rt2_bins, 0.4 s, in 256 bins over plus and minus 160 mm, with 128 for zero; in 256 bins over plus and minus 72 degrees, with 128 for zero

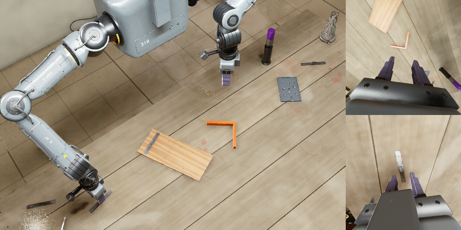R 284 -502 65, -1 0 -100, 97 24 -1, 36. L 320 127 365, 0 -1 -100, -73 68 -1, 48. Base. Camera 1068 -576 1563, -50 30 -81, 59 80 -7

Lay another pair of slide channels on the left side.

0 124 124 114 128 128 128 158 128 196 96 128 129 174 125 128 128 128
